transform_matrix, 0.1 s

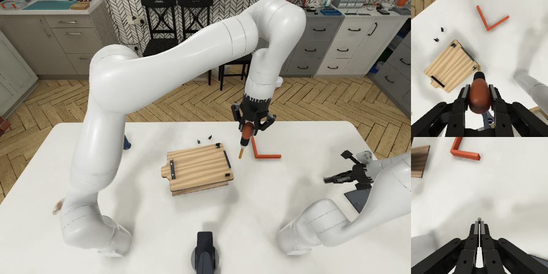R 267 -527 864, 22 48 -85, 42 -83 -36, 2. L 321 -144 1133, 1 0 -100, -49 -87 -1, 34. Camera -84 -1 1581, 63 -1 -77, -1 -100 0
right matrix: 0.883 0.415 0.220 0.267 0.274 -0.835 0.478 -0.527 0.382 -0.362 -0.850 0.864; gripper: 0.002
left matrix: 0.873 -0.487 0.009 0.321 -0.487 -0.873 0.003 -0.144 0.007 -0.007 -1.000 1.133; gripper: 0.034

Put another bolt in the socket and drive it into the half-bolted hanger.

right matrix: 0.777 0.593 0.210 0.276 0.362 -0.695 0.622 -0.473 0.515 -0.407 -0.754 0.871; gripper: 0.000
left matrix: 0.874 -0.486 0.003 0.322 -0.486 -0.874 -0.002 -0.144 0.003 0.000 -1.000 1.125; gripper: 0.000
